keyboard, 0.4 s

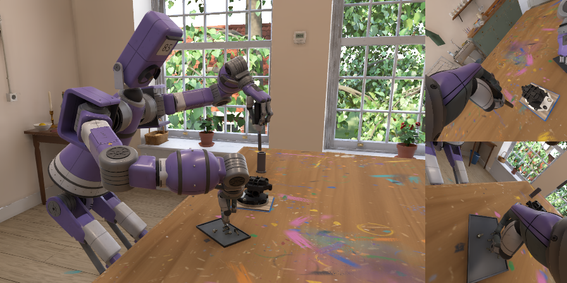R 33 463 935, 0 100 0, -6 0 100, 0, tips 18 36 106, 18 59 107, 6 43 74, -10 40 66. L 166 209 1233, 5 100 4, -75 1 66, 21, tips 15 -29 125, 25 -63 125, 6 -66 125, -10 -44 56. Base. Camera 1256, 0 22 97, 100 1 0

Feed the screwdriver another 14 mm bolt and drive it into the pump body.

R> e1 L> d9 r1 w17 q5 x15
